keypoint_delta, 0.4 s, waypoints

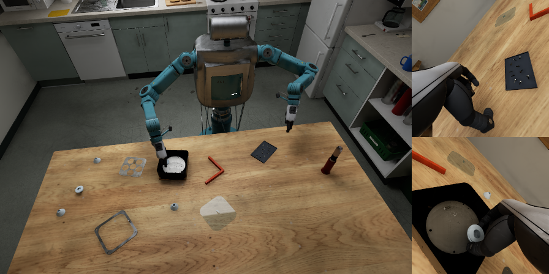R -255 1076 781, 4 100 1, 23 0 -97, 24, tips 15 19 125, 15 71 125, 7 44 69. L 441 1003 963, 0 100 -1, 13 1 99, 37, tips 15 -11 114, 15 -83 115, 6 -44 74. Base. Camera 1902, -2 75 67, 100 3 0

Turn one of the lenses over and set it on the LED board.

R501506500502501486495501515t500505499i500495500m500500501 L500500500500500496501500504t500500500i500501500m500500499
